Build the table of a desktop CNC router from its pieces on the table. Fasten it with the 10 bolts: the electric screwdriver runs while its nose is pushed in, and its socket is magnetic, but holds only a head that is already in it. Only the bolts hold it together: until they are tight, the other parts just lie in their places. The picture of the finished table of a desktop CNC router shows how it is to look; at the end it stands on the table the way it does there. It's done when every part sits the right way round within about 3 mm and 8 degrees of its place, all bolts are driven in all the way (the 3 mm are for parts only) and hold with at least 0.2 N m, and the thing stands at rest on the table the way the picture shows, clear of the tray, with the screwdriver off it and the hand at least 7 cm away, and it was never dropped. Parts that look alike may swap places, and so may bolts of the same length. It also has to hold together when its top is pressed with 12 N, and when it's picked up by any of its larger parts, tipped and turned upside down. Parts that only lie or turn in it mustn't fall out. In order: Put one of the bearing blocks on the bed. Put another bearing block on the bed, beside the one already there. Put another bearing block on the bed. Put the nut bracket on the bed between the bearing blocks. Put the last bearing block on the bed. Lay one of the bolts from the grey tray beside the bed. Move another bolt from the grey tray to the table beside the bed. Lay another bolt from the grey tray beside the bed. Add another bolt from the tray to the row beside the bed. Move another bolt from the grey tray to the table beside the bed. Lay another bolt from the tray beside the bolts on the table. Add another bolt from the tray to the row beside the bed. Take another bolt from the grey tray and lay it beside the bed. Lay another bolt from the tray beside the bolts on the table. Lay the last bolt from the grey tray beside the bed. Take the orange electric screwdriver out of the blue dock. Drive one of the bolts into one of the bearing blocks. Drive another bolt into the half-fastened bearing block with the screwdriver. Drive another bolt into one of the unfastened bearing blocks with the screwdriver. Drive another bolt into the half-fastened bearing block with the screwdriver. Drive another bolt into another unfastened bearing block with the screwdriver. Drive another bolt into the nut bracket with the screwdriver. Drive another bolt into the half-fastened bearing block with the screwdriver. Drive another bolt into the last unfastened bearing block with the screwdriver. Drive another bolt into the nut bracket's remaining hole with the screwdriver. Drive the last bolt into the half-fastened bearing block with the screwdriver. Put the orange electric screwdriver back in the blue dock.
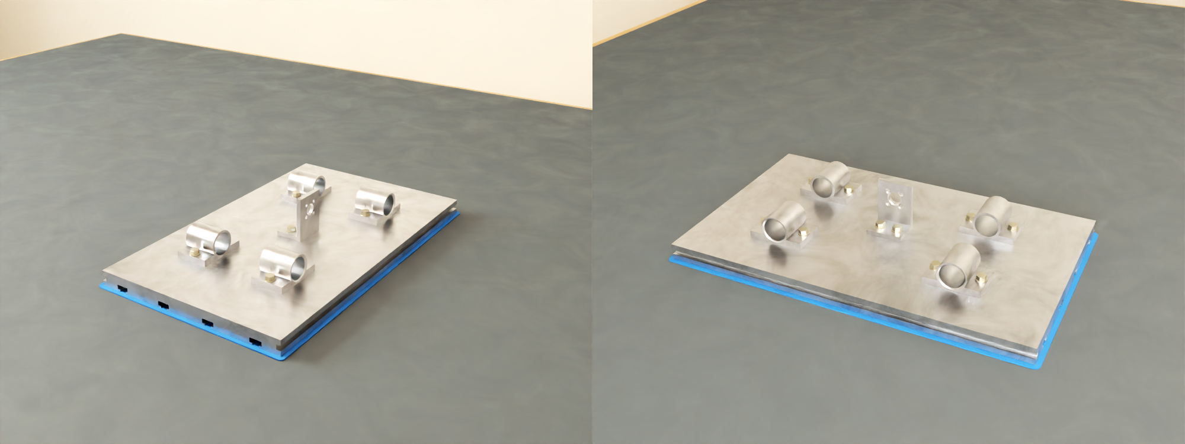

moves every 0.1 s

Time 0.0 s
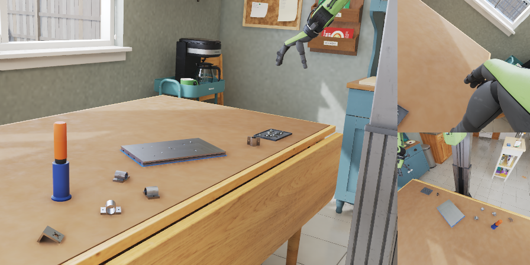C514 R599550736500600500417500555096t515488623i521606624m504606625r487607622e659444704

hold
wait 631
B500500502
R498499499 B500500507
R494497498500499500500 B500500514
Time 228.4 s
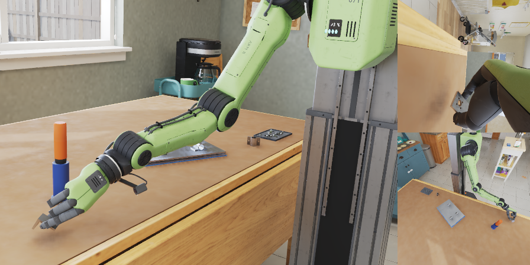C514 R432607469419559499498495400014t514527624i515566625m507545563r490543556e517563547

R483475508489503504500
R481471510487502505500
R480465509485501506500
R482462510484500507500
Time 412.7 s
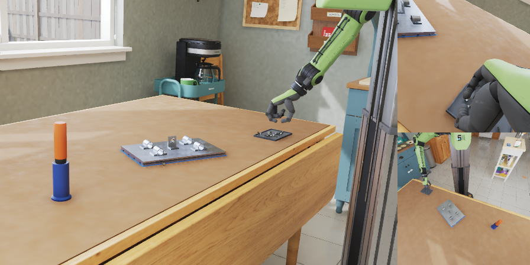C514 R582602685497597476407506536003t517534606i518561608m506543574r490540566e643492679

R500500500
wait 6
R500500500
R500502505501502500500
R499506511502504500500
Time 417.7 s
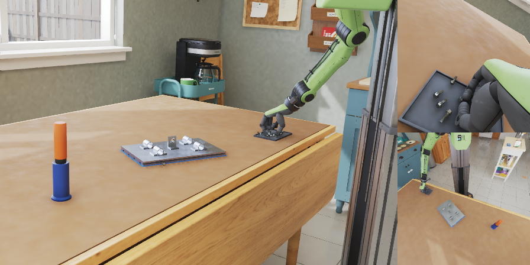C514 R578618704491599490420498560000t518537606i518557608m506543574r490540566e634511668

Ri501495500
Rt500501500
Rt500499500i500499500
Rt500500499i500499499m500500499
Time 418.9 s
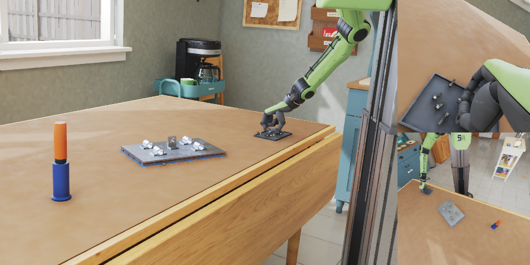C514 R578615704492599489420500560000t518538605i520552607m506543567r490540559e636508671

R500498499t500504499m500500497r500501498
R500500500500500500500m500500497r500501498
Rm500501498
Rr500501499
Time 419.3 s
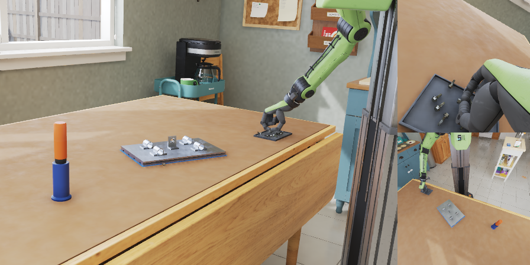C514 R578615704492599489420500560000t518538606i520552607m506543564r490542557e636508671

Rm500501499r500501499
Rm500501499
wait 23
Rt501504499
hold
R500498499
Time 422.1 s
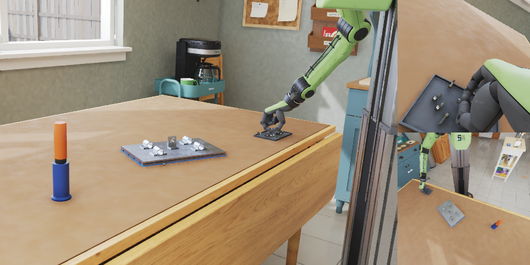C514 R578615704492599489420500560000t518539606i520552608m506545563r490543556e636508671

R500494496500498499500t501503498
R499489492500496498500
R499486488499495498500
R499483484498494498500
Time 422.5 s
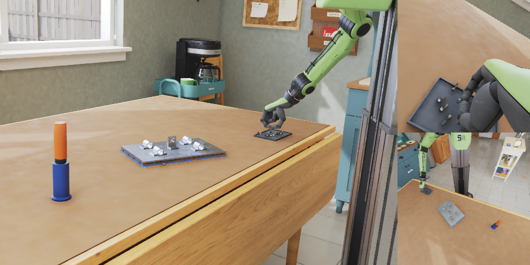C514 R578611701494599488417502556000t518538606i520552608m506545563r490543556e638503673

R499482481498494497500
R500483480498494497500
R501486481498495497500
R502490486498496498500
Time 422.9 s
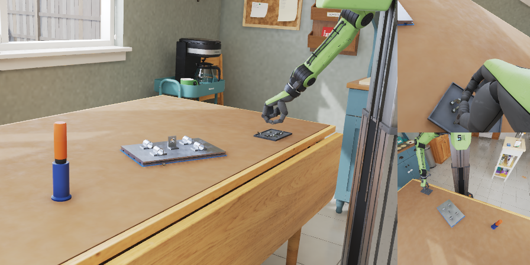C514 R578605693499599485413507549000t518538606i520552608m506545563r490543556e641495678

R502495492
hold
hold
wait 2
B500500501
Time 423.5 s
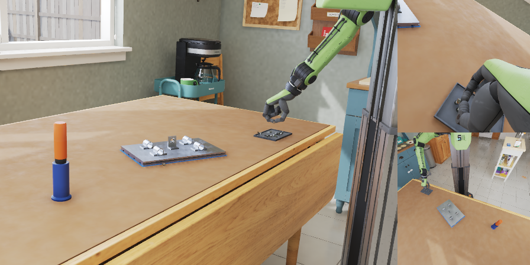C514 R579603690501599484412509547000t518538606i520552608m506545563r490543556e641493679

R498499499 B500500507
R494498498501499501500 B500500516
R489497496501497501500 B500500526
R487496494502497501500 B500500535
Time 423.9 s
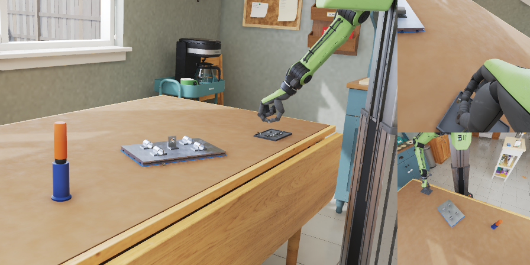C514 R572602688501599485409507542000t518538606i520552608m506545563r490543556e636494680

R486496493502497502500 B500500544
R487496493501497502500 B500500551
R488496492501497502500 B500500558
R490496492501497502500 B500500565
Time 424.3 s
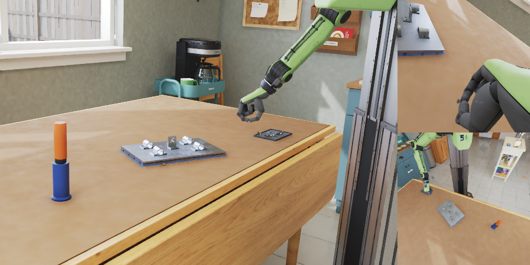C514 R553601679501599487404505526000t518538606i520552608m506545563r490543556e619495682

R491497493501497501500 B500500570
R492497493501497501500 B500500575
R494498494501498501500 B500500578
R496499495501499501500 B500500581
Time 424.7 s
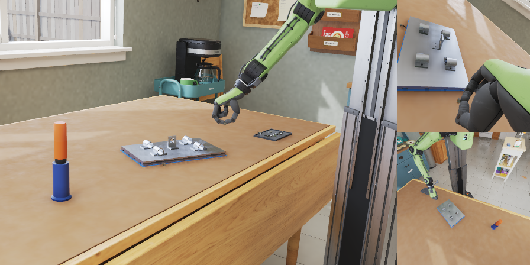C514 R526600658502599489400502498000t518538606i520552608m506545563r490543556e595496680

R497499495500499501500 B500500582
R498498496500499501500 B500500583
R499499498 B500500582
B500500580
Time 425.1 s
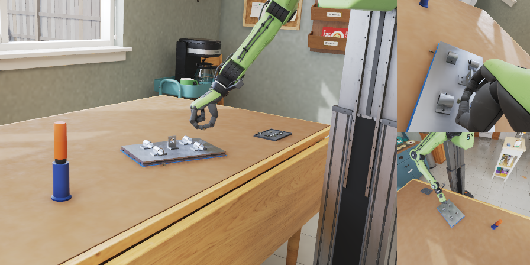C514 R508599632504599490404501472000t518538606i520552608m506545563r490543556e569497672

R501500501 B500500577
R502501503500501500500 B500500573
R502501505500501499500 B500500568
R502501507500502499500 B500500562
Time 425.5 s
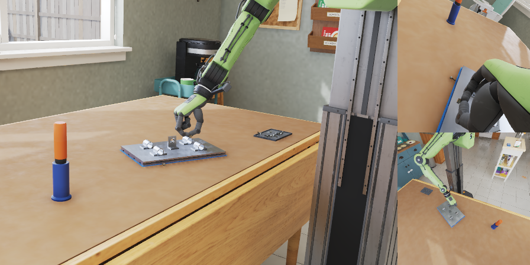C514 R497600609507599491412501453000t518538606i520552608m506545563r490543556e549496661

R501502508500502499500 B500500555
R501502510500502498500 B500500547
R502503512500503498500 B500500539
R502503513501503498500 B500500530
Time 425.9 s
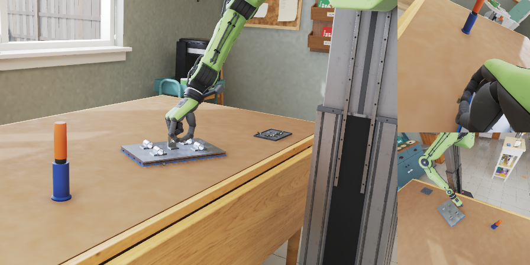C514 R493601596510599492418504443000t518538606i520552608m506545563r490543556e536495651

R502503514501503498500 B500500521
R502504515501503498500 B500500512
R502504515500503498500
R502503513500503498500
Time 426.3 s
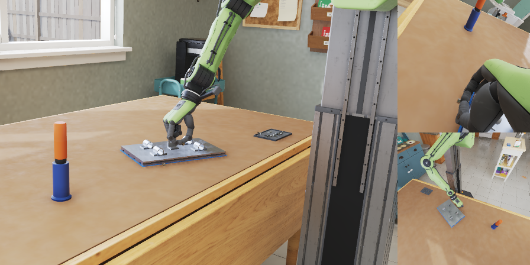C514 R493602596513599493418507443000t518538606i520552608m506545563r490543556e533494648

R501502510500503499500
R501501506501502499500
hold
R500500500
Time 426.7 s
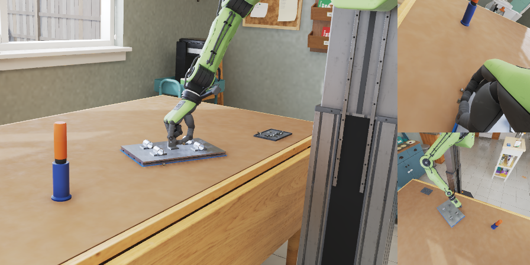C514 R493603600515599494416509446000t518538606i520552608m506545563r490543556e533493649

hold
hold
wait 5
R499504501500500501500
R498511503499501502500
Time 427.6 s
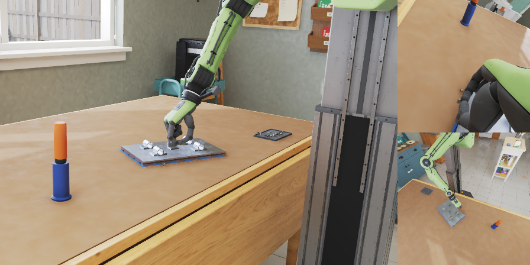C514 R493603600514599494416509446000t518538606i520552608m506545563r490543556e534494649

R499517504499501503500
R500521503499501504500
R501521502499501503500
R503519500499501502500
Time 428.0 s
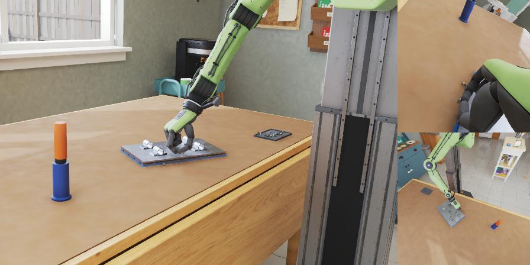C514 R493612602509599491415503447000t518538606i520552608m506545563r490543556e540503646

R502514499499501502500
hold
R500501500
hold
hold
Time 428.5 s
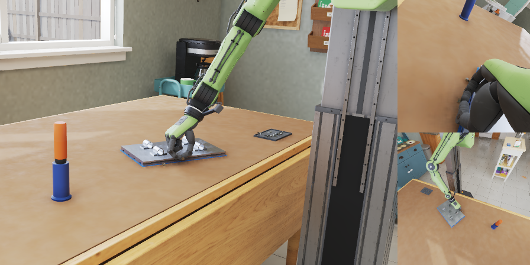C514 R493615602508599490415502448000t518538606i520552607m506545563r490543556e543507644

hold
Rt500503499
Ri500496498
R500500500
R499502499
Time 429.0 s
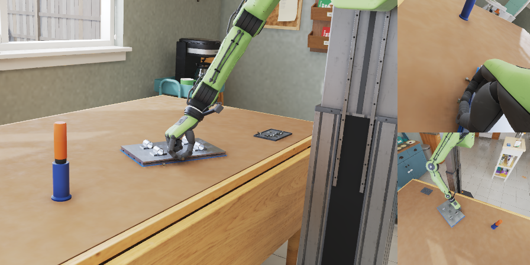C514 R493615602508599490415502448000t518538606i519552608m506545563r490543556e543507644

R498504498500500501500t500504498i501495497
R498504499
R499504499
R500504499500501500500
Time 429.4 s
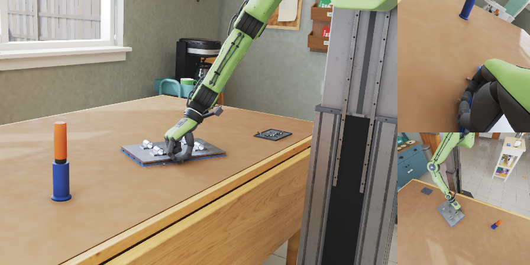C514 R492617601507599490414501448000t518538606i519552608m506545563r490543556e543509642

R500503499
R500502500500500500500
Rt501503499i501497498
Rt500501500i500499500
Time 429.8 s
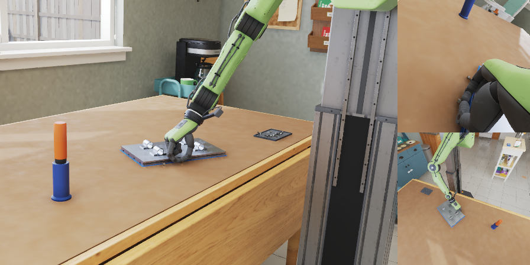C514 R492618601506599490414500449000t518538606i519552608m506545563r490543556e544510641

Rt500499500i500501500
Rt500497500i500503500
Rt500496501i500504500
Rt500497500i499506500m500499502r500499502
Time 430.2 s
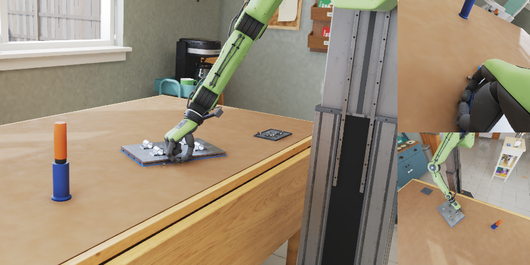C514 R492618601506599490414500449000t518535606i519555608m506545563r490543556e544510641

Rt500499500m500499506r500499505
Rm500498507r500499505
Rm500499507r500499506
Rm500499504r500499505
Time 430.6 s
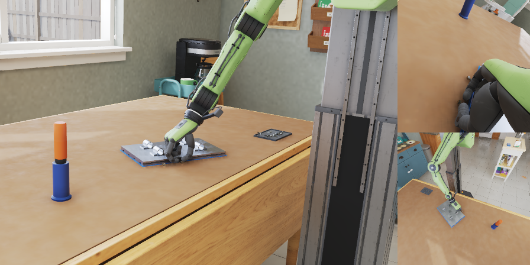C514 R492618601506599490414500449001t518535606i518559608m506543570r490541561e544510641

Rm500500502r500499504
Rm500500502
Rr500500501
Rm500500502r500500501
Rm500501502
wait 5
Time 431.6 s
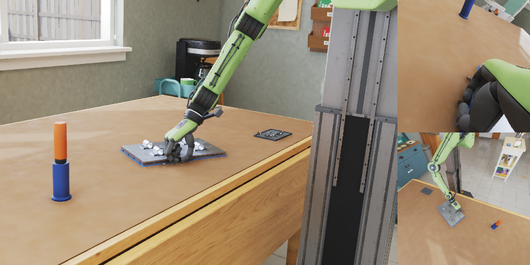C514 R492618601506599490414500449001t518535606i518559608m506543574r490540566e544510641

hold
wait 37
R500497499
R500491497500500499500t500499500i500501500
R499483495500501497500
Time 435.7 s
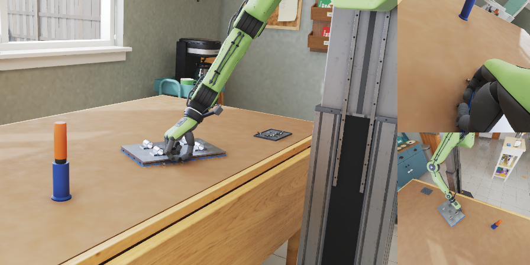C514 R492616601507599490414501448001t518535606i518559608m506543574r490540566e543509642

R498478494500503496500
R493476496500506495500t500499500i500501500
R485477499501510495500
R477479505501513496500
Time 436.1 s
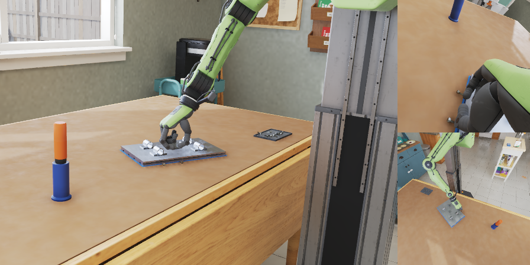C514 R489607599512599490410507457003t518534606i518560608m506543574r490540566e536499647

R472481511502515498500
R475482513502515498500
R483482512502513498500
R497483507501510496500
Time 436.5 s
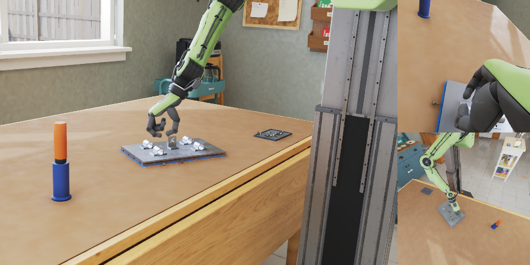C514 R479598604514598490403512478003t518534606i518561608m506543574r490540566e525489647

R511486503500508494500
R519490500500505494500
R520493498500502494500
R514495498500501496500
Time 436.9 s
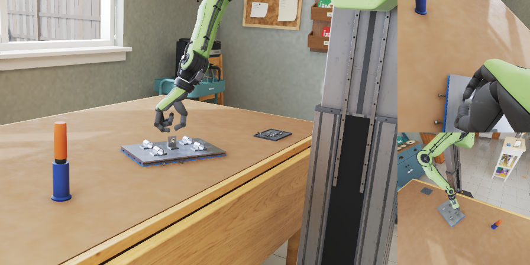C514 R487594604522597489403520485003t518534606i518561608m506543574r490540566e520481647

hold
R502499500
hold
hold
hold
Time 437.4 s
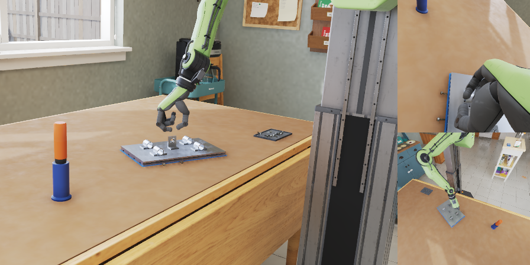C514 R488593604523597489403521485003t518534606i518561608m506543574r490540566e519479647

B506500500
B519500500
B530500500
B532500500
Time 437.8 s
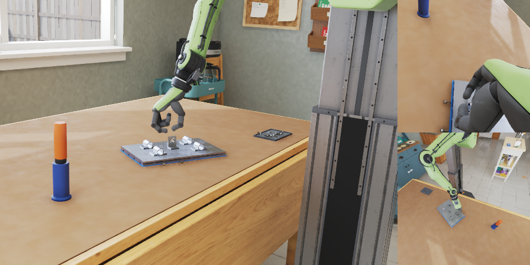C514 R484593599523597489403521485003t518534606i518561608m506543574r490540566e516479642

B523500500
R501500502 B509500498
R504500508499501500500 B500500490
R506501513500502500500 B498500479
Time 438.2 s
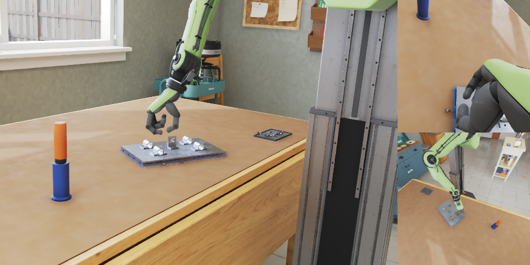C514 R481594595523597489403522486003t518534606i518561608m506543574r490540566e513479638

R504503515501504499500 B499500467
R503505515501505498500 B500500457
R504505516501505498500 B501500447
R507504517501505498500 B500500439
